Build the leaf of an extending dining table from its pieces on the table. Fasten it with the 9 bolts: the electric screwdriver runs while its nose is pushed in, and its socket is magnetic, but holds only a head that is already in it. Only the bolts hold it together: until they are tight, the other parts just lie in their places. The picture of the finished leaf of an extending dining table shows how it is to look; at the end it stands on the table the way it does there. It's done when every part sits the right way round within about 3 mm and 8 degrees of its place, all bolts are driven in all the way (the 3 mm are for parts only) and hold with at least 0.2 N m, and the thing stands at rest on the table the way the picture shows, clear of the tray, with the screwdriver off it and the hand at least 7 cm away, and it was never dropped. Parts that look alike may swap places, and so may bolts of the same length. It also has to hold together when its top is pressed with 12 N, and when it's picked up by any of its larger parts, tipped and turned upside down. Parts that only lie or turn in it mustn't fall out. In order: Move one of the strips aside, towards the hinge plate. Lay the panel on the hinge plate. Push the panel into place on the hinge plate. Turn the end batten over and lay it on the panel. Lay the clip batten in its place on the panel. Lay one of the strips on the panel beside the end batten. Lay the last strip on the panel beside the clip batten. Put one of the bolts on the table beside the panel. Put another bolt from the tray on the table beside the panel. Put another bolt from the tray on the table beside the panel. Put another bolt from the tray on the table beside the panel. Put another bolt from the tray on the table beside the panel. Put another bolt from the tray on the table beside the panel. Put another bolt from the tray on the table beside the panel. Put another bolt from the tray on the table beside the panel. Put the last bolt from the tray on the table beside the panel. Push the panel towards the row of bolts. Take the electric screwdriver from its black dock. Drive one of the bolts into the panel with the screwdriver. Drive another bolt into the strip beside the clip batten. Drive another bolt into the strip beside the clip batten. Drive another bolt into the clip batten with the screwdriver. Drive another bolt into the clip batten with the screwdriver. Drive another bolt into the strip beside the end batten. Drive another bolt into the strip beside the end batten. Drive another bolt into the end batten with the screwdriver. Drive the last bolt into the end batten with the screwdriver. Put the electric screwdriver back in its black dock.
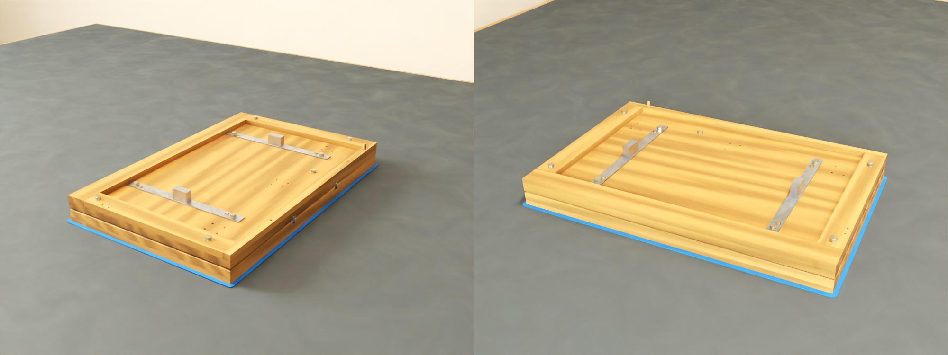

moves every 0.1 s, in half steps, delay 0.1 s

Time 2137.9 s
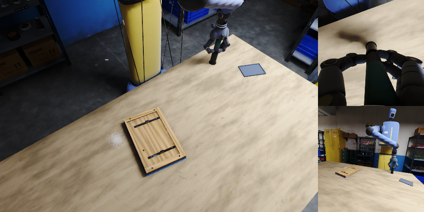C554 R592719513504600502595495530019t500479657i515521660m485520659e532588431

Rt500486501i500513500m500513500
Rt500488501i500514500m500514501
Rt500492502i500509500m500508501
Rt500498501i500502500
Rt500497505i500506509m500507509
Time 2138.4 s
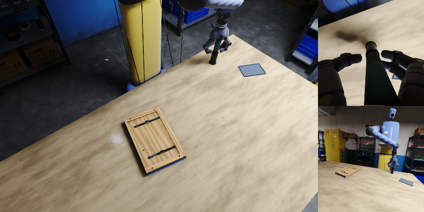C554 R592719513504600502595495530046t500465658i515535660m485534660e532588431

Rt500491514i500508516m500510516
Rt500487517i500508515
hold
Ri500504504m500504504
hold
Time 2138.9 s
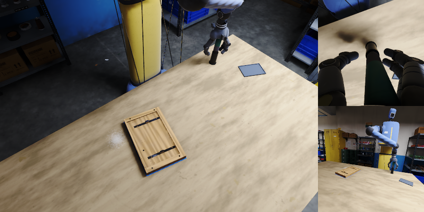C554 R592719513504600502595495530069t500453675i515544676m485544675e532588431

Rm500503502
Rt500499499
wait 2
R499496502t500499500i500501500m500501500
R499486502t500499500
R501468503t500497500i500504500m500503500
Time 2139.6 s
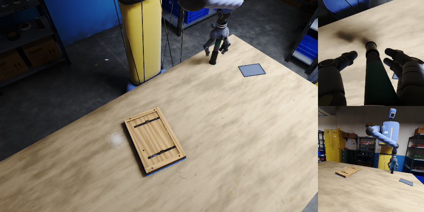C554 R592719513504600502595495530075t500451676i515548678m485548678e532588431

R503444503t500497500m500503500
R500426504t500495500i500505500m500505500e505452487
R498416504t500496500i500504500m500504500
R500412506t500495500i500505500m500505500
R498408504t500495500i500505500m500505500e505438487
